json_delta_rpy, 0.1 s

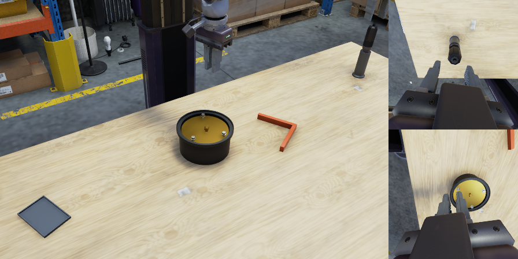R 410 -149 988, -1 0 -100, 96 29 -1, 16. L 428 549 1003, 0 0 -100, -18 -98 0, 54. Base. Camera 1212 -706 1517, -67 41 -62, 52 85 0

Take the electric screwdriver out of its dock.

{"left": {"position": {"x": 2.4, "y": -1.1, "z": -8.9}, "rotation": {"roll": -0.1, "pitch": 0.1, "yaw": -1.0}}}
